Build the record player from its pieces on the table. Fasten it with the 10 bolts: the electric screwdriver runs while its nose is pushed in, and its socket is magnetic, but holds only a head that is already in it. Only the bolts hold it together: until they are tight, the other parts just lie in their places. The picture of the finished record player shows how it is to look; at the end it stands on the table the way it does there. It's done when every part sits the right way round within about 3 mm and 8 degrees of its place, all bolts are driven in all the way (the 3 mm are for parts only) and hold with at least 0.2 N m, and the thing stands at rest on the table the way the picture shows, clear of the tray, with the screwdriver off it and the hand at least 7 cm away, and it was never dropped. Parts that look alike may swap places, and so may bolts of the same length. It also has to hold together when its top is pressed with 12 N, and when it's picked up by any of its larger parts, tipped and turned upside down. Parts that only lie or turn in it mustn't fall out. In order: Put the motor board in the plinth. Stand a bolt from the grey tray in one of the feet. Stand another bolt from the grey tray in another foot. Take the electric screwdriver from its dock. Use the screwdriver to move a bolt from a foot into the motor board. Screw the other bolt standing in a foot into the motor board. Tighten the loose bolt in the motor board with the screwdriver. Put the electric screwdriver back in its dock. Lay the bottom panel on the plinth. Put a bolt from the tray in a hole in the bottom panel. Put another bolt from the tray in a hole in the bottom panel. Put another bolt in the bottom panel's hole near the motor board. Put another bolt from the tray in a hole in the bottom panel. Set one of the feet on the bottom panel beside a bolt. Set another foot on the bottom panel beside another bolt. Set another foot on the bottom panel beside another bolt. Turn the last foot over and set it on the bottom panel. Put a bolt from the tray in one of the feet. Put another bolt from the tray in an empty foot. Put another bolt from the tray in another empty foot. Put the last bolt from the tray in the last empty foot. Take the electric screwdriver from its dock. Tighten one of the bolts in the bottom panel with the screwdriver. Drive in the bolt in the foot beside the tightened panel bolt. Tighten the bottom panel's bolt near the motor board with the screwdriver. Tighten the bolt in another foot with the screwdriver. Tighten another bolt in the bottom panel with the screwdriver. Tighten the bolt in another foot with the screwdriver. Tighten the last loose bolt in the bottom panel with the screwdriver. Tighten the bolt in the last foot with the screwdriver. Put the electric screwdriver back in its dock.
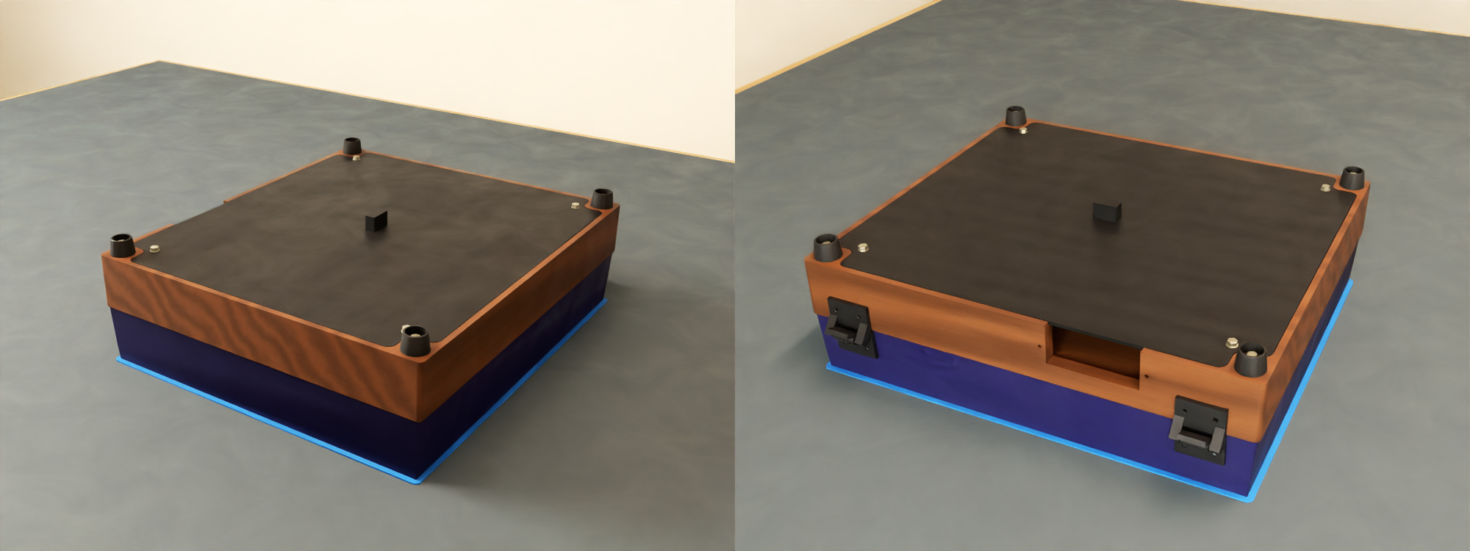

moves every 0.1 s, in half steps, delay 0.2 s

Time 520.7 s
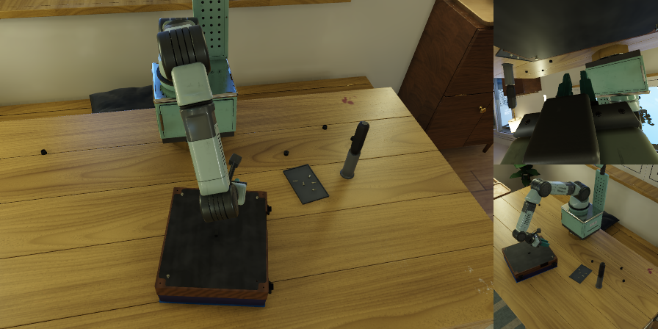C547 R497708425506563577400500508019e469612430

R558504508472438493500
R559504506474438491500
R563502508475438487500
R562502509477438486500
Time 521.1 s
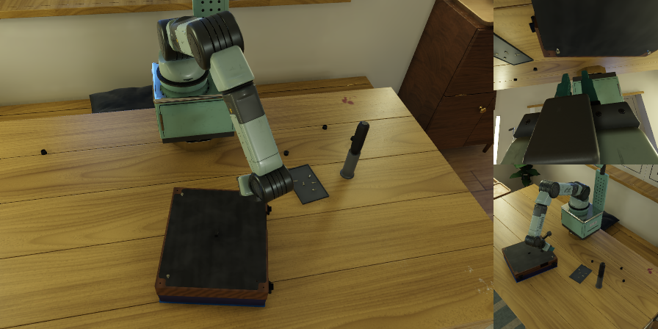C547 R509709426478577559407501464023e485608437

R562502512478438482503
R563504514480438480500
R567504518483438478500
R568502523484438476497
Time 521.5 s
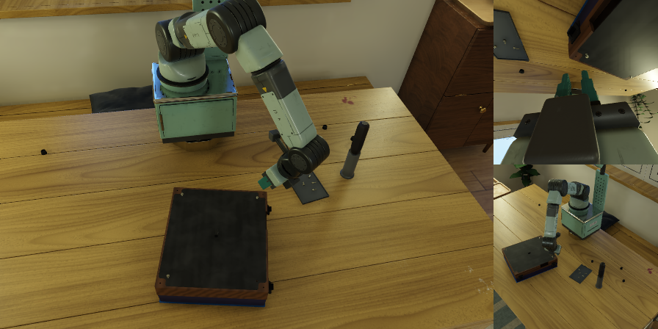C547 R521710428466588533431501428026e496602445

R566502527487438477500
R569500530490438474500
R569504532495438473500
R569506535497438473500
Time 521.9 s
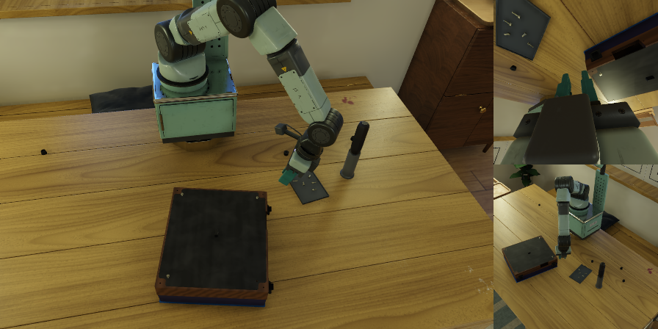C547 R535710433472595509469500405023e501597453

R566512541500438473500
R561518542502442475500
R553528539503450476504
R543536534504458480500
